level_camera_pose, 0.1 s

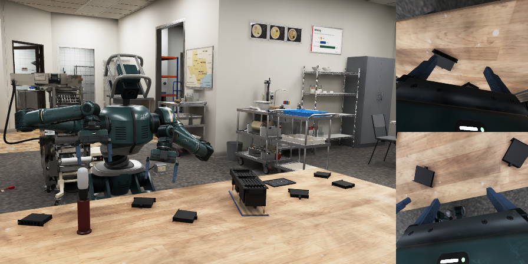R -408 320 1391, 13 97 -22, -87 0 -50, 110. L -156 416 1496, -9 92 -37, 98 14 13, 110. Base. Camera 502, 0 14 99, 100 -2 0
R398580598513597478413500450110 L461604624491592463598514513110 B500500500

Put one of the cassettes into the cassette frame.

L452608618495590457600506502110
